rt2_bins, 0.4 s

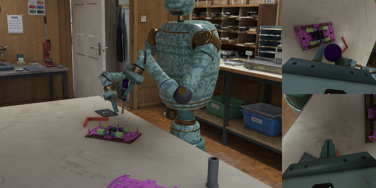R 353 -223 58, -13 41 -90, 66 71 22, 2. L 424 27 234, 44 -26 -86, 19 -91 37, 32. Base. Camera 1201 1593 626, -48 -85 -23, -87 49 1

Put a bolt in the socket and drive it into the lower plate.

0 142 181 131 169 169 55 255 128 128 128 128 128 128 205 128 128 128
